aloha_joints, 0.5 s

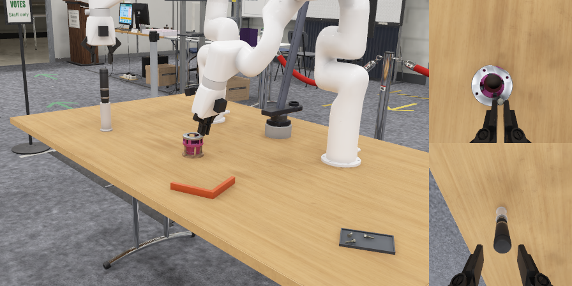R joints -5 -7 -10 117 -1 70 91, 486 -452 276, 0 1 -100, -96 28 0, 50. L joints 5 2 34 141 27 30 112, 388 31 103, -2 -30 -95, -100 -9 4, 8. Camera 1348 1200 510, -62 -73 -29, -76 65 2
[0.085, 0.039, 0.589, 2.460, 0.464, 0.520, 1.947, 0.09, -0.091, -0.122, -0.183, 2.035, -0.020, 1.223, 1.583, 0.56]

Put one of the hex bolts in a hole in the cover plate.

[0.065, 0.030, 0.598, 2.501, 0.722, 0.465, 1.694, 0.00, -0.091, -0.122, -0.183, 2.035, -0.020, 1.223, 1.584, 0.56]
